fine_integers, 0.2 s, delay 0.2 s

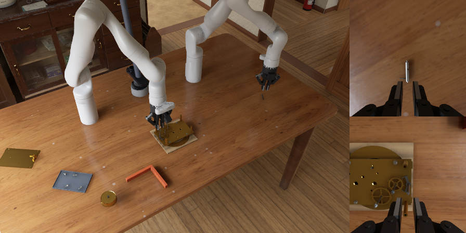R 396 -98 122, 0 2 -100, -1 -100 -2, 16. L 413 560 80, 0 0 -100, 51 86 0, 14. Camera 1343 -610 1194, -61 39 -69, 53 85 0
39568,-9773,12192,-31221,83,77,1598,41334,55983,8034,8384,30269,-7,1400

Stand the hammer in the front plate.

39597,-9816,12511,-31220,104,120,1600,41336,55979,7987,8386,30270,-4,1400
